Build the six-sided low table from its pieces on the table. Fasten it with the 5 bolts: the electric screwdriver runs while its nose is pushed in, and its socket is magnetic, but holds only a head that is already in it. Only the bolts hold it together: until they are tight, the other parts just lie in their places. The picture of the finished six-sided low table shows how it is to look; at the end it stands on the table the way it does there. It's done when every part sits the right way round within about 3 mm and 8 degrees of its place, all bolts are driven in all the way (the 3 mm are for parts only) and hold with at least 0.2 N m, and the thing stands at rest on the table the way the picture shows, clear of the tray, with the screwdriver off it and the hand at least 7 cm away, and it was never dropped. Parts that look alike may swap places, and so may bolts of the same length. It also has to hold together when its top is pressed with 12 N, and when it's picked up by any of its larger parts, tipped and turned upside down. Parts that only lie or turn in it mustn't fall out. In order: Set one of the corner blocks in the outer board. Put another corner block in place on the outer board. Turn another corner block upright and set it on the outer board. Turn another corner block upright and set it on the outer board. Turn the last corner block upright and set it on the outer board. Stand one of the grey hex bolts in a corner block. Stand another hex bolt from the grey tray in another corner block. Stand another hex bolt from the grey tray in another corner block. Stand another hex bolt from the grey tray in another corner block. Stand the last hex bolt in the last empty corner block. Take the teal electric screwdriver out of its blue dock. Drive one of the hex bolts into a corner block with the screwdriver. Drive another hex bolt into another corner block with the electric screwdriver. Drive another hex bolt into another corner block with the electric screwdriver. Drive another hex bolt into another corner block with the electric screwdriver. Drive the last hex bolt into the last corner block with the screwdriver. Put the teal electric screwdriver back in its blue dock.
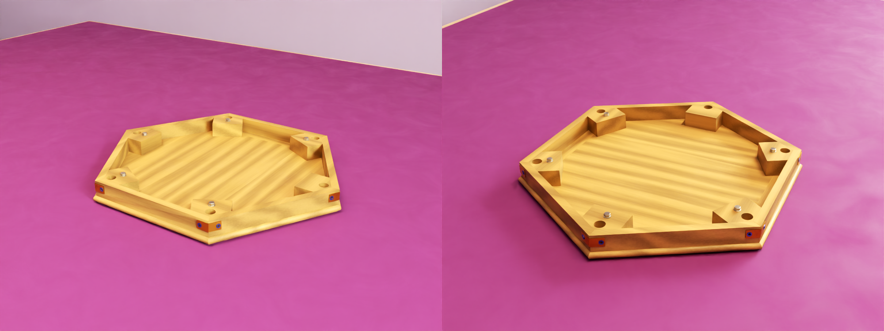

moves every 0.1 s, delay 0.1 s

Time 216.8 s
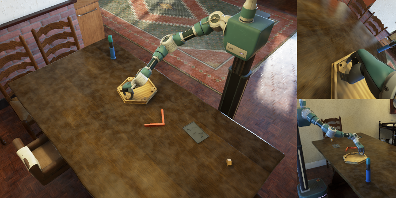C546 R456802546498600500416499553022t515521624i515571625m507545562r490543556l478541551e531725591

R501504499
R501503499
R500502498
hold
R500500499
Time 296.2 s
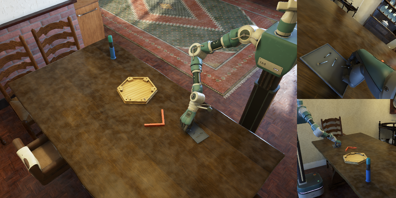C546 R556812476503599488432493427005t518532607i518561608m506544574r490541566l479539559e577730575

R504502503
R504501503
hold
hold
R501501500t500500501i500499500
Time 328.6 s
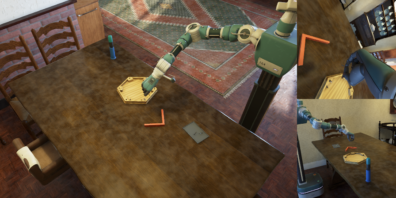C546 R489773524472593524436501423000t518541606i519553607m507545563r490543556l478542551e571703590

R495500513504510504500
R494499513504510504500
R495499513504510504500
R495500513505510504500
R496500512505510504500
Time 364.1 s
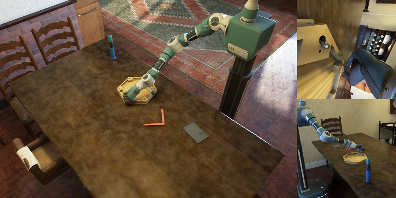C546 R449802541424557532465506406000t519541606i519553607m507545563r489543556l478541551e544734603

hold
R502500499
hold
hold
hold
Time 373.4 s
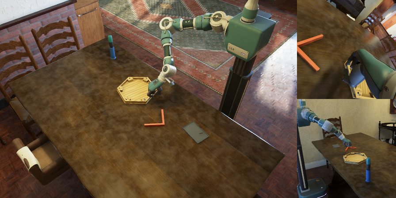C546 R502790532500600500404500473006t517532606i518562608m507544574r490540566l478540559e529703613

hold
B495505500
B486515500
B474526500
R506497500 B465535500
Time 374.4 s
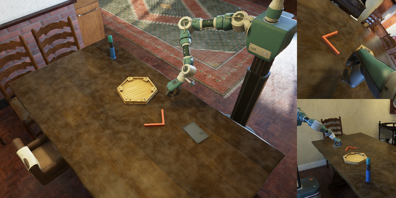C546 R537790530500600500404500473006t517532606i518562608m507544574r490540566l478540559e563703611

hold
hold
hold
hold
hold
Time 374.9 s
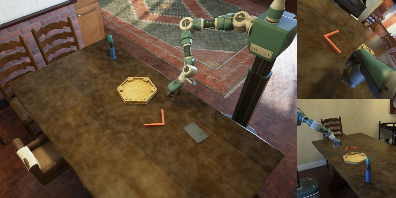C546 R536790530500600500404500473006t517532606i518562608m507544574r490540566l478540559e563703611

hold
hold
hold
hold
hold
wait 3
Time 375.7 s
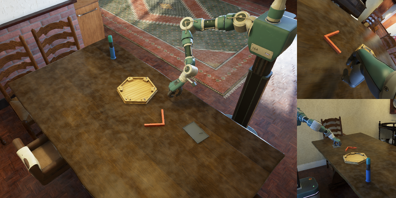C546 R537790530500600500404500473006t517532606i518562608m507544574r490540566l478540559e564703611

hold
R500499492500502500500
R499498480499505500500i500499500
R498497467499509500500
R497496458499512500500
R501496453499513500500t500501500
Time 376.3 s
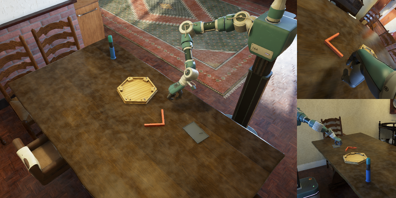C546 R536789520501600499402500482006t517532606i518561608m507544574r490540566l478540559e562707604

R507497453499513500500e496516451
R512497457498515501500
R515497462498517501500
R520499465498517501500
R523500466498518501500
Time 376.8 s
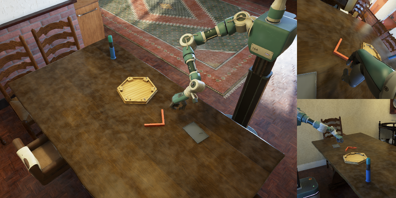C546 R541788496499600495401500513005t518533607i518561608m507544574r490540566l478540559e562718575

R526501468498518501500e512514455
R528503470498518501500
R530507473498517501500
R533513476499516500500
R535519481499514501500
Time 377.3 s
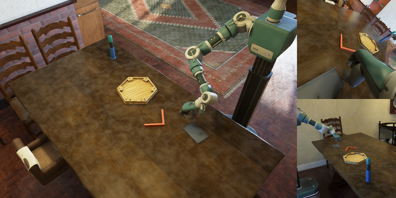C546 R555791480496600492410500543005t518533607i518561608m507544574r490540566l478540559e571726553

R538525487499513501500e526518472
R538528492499512501500
R536527495499510501500
R531524498499508501500
R524518499499506501500
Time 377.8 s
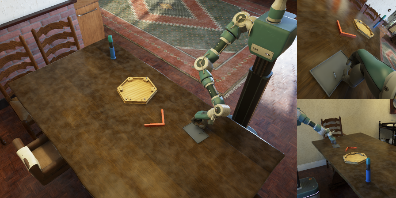C546 R573805475493599492421500561005t518533607i518561608m507544574r490540566l478540559e584736542

R514511499500504500500
R506504500500502500500
R502500500
hold
hold
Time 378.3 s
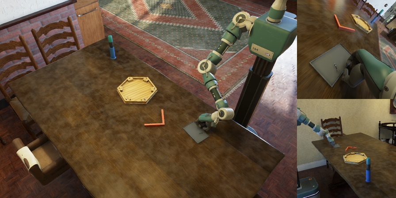C546 R577808475493599492423500564005t518533607i518561608m507544574r490540566l478540559e587738541

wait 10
R500500496500501500500
R499501489500503500500
R498502484500504500500
R498501484500504500500
R498503488499503500500
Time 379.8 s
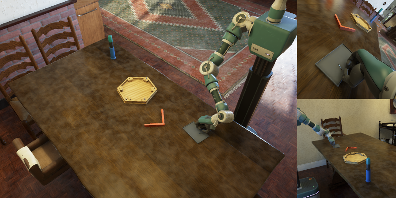C546 R576809470493599492426500568005t518533607i518561608m507544574r490540566l478540559e591737535

R499505493
R500507497
R501506499500500500500
R502504500
hold
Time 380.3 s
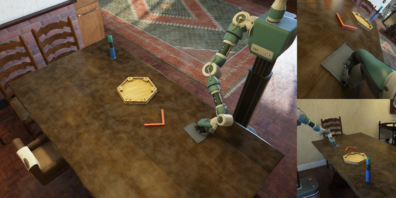C546 R575812468493599492427500568005t518533607i518561608m507544574r490540566l478540559e593737532

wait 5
Ri500501499
R501501501
hold
Ri500499500
R501501500t500502499i500497499m500500499r500500499l501500499
Rt501505498i501495498m500500497r500500497l501500497
R501500500
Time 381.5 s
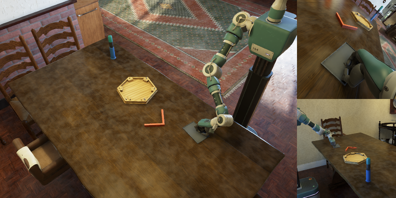C546 R575812468493599492427500569002t518535605i518559606m507544573r490540565l479540558e594737532

Rt500504499i500497499m500500497r500500497
Ri500498500m500500497r500500497l500500498
R501500500m500500497l500500498
Rt500502500i500498500m500500497r500500497l500501498
R501500500i500498500m500500497r500501497l501501498
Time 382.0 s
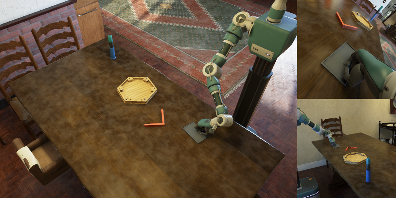C546 R575813468493599492427500569000t518539604i519556605m507544568r490540561l479540555e594737532

R501500500t500502500i500498500m500500497l500501498
R501501500t500502499i500498500m500500497r500501497l500501498
Rt500501500i500499501m500501498r500501498
Rr500502499
R501500500m500500501r500501501l500500501
Rt500501500i500499500
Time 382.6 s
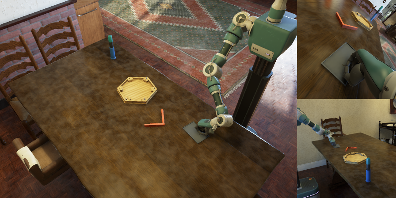C546 R575812468493599492427500568000t518540604i519554606m507544565r490542558l478541553e594737532

Rl500499501
Rt500502500
hold
Rm500500501
R501500501i500498500
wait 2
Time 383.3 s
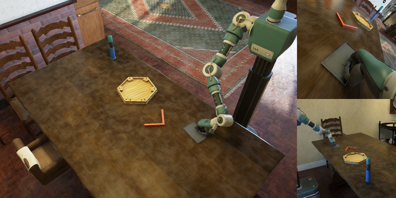C546 R575812468493599492427500568000t518541605i519554606m507544566r490542558l478541553e594737532

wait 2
Ri500498499
Re546535510
hold
Rt500503499i500497499
Ri501496498m500500499
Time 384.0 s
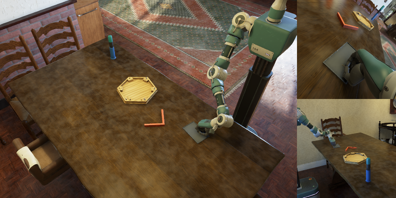C546 R575812467494599492427501569000t518541605i519554606m507544566r490542558l478541553e603744534

R500497500i500497499
R500493501e494498501
R499484502i501497498e487496504
R496477506t501504498i501496497m500501499r500501499l501501499
R486479516i501495497m500501498r500501498
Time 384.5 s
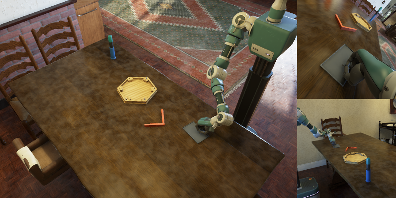C546 R574806469493599492427500568000t518541606i519554607m507544565r490542558l478541553e601745537

R475486527l500501498
R469490531e476500529
R470491528
R475492523m500500499
R483494517r500501499
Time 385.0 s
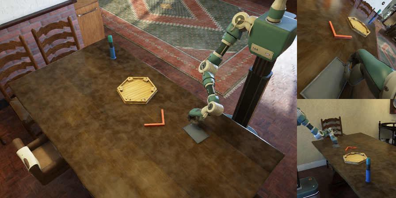C546 R560801483493599491427501569000t518541606i519554607m507545563r490543557l478542551e590745552

R492497510
R498499503
hold
hold
hold
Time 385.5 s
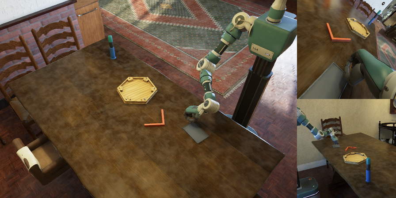C546 R557800485493599492427500569000t518541606i519554607m507545563r490543556l478542551e589745554

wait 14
Rt500504498
hold
hold
hold
hold
hold
R493496503501498499500
R482491507503496498500
R472487511504493496500
R467485513505492495500e477484510
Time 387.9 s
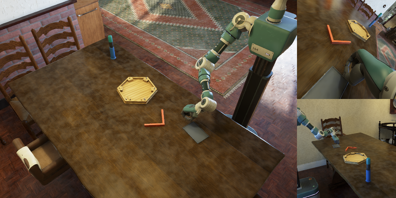C546 R550797488496600495423500564000t518541606i519554607m507545563r490543556l478542551e585743556

R465484514505491496500
R465485514505491496500
R465485514506491496500
R465484513506491496500
R465486515506492496500
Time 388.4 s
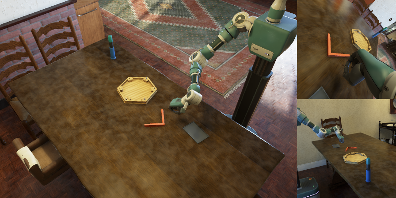C546 R531789496505600505414501551000t518541606i519554607m507545563r490543556l478542551e574734561

R464487517506492496500
R466489519506491497500
R471491517506491497500e487484506
R477494516506491497500
R480495515506491498500
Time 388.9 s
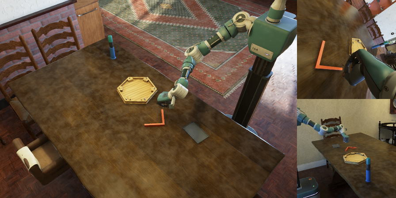C546 R516785505510598517408503539000t518541606i519554607m507545563r490543556l478542551e569728563

R482497515506491498500
R482497516507492498500
R482498518507492498500
R481498518506491498500
R481499519506491498500
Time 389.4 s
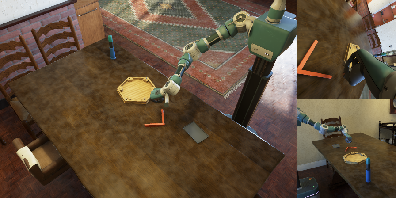C546 R505784514511595530403503524000t518541606i519554607m507545563r490543556l478542551e565723566

R481499519507491499500
R482499519507491499500
R482499519507491499500
R482499519507491499500
R482500519507491500500
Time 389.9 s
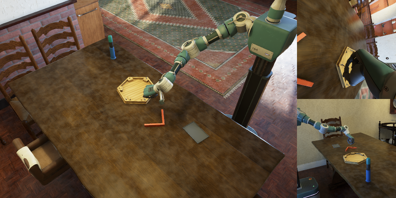C546 R493783525507589544400505506000t518541606i519554607m507545563r490543556l478542551e563720569

R482500519507492500500
R482500520507492500500
R483500520507491500500e497494503
R485500519507491501500
R487499517507491501500
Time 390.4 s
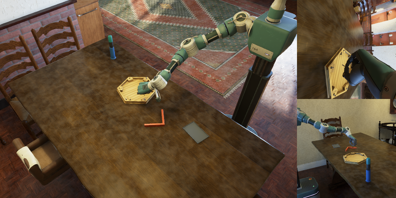C546 R483784536500583556401506491000t518541606i519554607m507545563r490543556l478542551e562717571

R488500517507491501500t500504499
R488500518507491501500
R489501519507491501500
R489502522507491502500
R489502527506492502500
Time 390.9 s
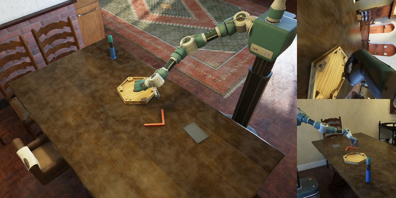C546 R476784547488574566403506476000t518541606i519554607m507545563r490543556l478542551e561717576

R491503528506492502500
R493504528507491502500
R495504526507491502500
R496504526507491503500
R497504526506491503500
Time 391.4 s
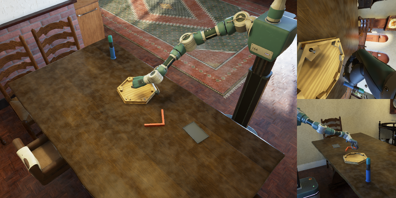C546 R471787561475565572408507462000t518541606i519554607m507545563r490543556l478542551e562717587

R498505526506491503500e501497518
R498504525506492503500
R498504522506493503500
R500503515504495502500
R501500507
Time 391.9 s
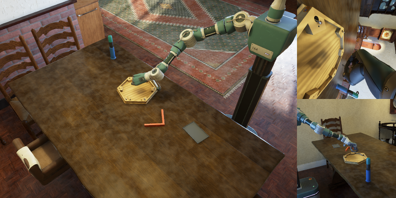C546 R469789573462556574414508450000t518541606i519554607m507545563r490543556l478542551e563716595

hold
hold
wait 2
B503497500
B510489500
B520479500
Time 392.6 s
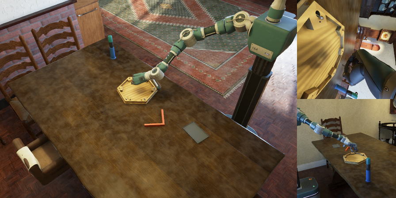C546 R467788573462556574414507450000t518541606i519554607m507545563r490543556l478542551e561716596

B529469500
B535462500
B537460500
B535463500
B529470500
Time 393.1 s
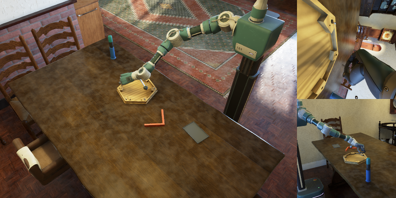C546 R440790576462556574414508450000t518541606i519554607m507545563r490543556l478542551e536716598

B520479500
B509490500
hold
hold
hold
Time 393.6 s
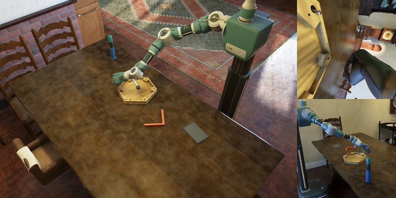C546 R434788576462556574414507450000t518541606i519554607m507545563r490543556l478542551e528715599

hold
hold
hold
hold
hold
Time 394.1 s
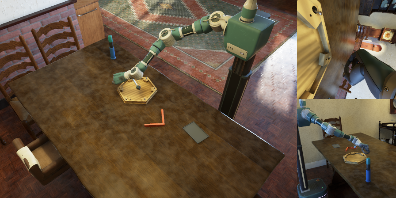C546 R433789576462556574414507450000t518541606i519554607m507545563r490543556l478542551e528716599

hold
Rt501503498
hold
hold
Ri501495496
hold
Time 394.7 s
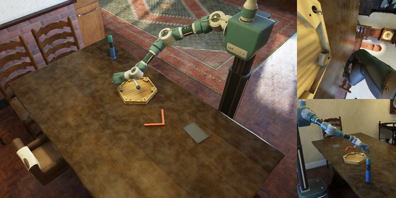C546 R433789576462556574414507450000t518541606i519553607m507545563r490543556l478542551e528716599

R504505498
R506514495
R506518494
R504517497
R503515499500500500500
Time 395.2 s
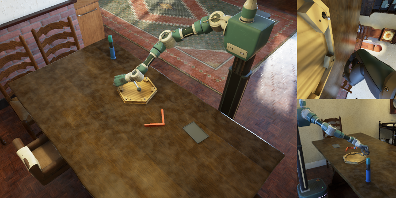C546 R435795574462556574414508450000t518541606i519553607m507545563r490543556l478542551e529720594

R502513500
R502507500
hold
R502499500
hold
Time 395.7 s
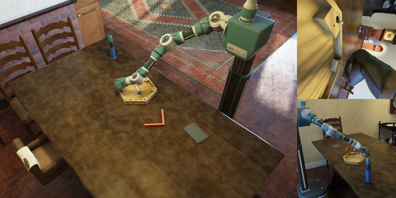C546 R435800574462556574414508450000t518541606i519553607m507545563r490543556l478542551e530722591

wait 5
Rt500504499
hold
R502500500
R502501499
R503502497
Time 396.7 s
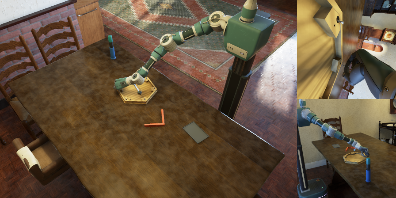C546 R435800574462556574414508450000t518541606i519554607m507545563r490543556l478542551e530722591

R503502497
R503503498
R503503498
R503503498
R502502499
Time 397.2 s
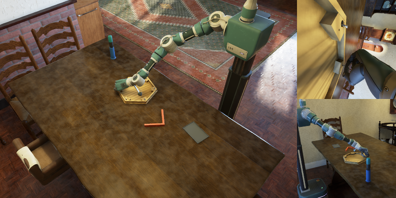C546 R436802573462556574414508450000t518541606i519554607m507545563r490543556l478542551e530723589

R502501500
Rt500503499
hold
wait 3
Rt500501499i501497498
Rt500499500i500501500
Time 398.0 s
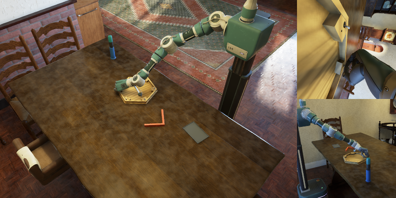C546 R436803573462556574414508450000t518541606i519554607m507545563r490543556l478542551e531724588

hold
Rt500498500i499502500
Rt500495500i499504500m500499502r500499502l500499501
Rt500493500i499506500m500499505r500498503l501498503
Ri499506501m499499506r500496504l501498506
